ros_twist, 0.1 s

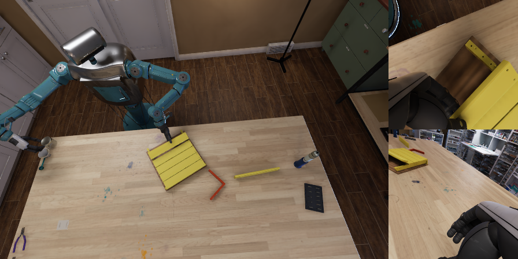R 576 -329 204, -30 25 -92, 78 62 -9, 36, tips 15 22 124, 21 72 125, 5 72 126. L 509 446 76, 83 42 -35, 31 17 93, 5, tips 15 -35 125, 21 -56 125, 5 -55 125. Base. Camera 970 676 1157, -45 -6 -89, -2 100 -6

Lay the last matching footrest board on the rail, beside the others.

right_twist: {linear: {x: 0.000, y: 0.000, z: 0.000}, angular: {x: 0.00, y: 0.00, z: 0.00}}
right_gripper: {position: 0.036}
right_thumb: {thumb_x: 0.000, thumb_y: 0.000, thumb_z: 0.000}
right_index: {index_x: 0.000, index_y: 0.000, index_z: 0.000}
right_middle: {middle_x: 0.000, middle_y: 0.000, middle_z: 0.000}
left_twist: {linear: {x: 0.010, y: 0.007, z: -0.042}, angular: {x: 0.00, y: 0.01, z: 0.05}}
left_gripper: {position: 0.000}
left_thumb: {thumb_x: 0.000, thumb_y: 0.000, thumb_z: 0.000}
left_index: {index_x: 0.000, index_y: 0.000, index_z: 0.000}
left_middle: {middle_x: 0.000, middle_y: 0.000, middle_z: 0.000}
cmd_vel: {linear: {x: 0.000, y: 0.000}, angular: {z: 0.00}}
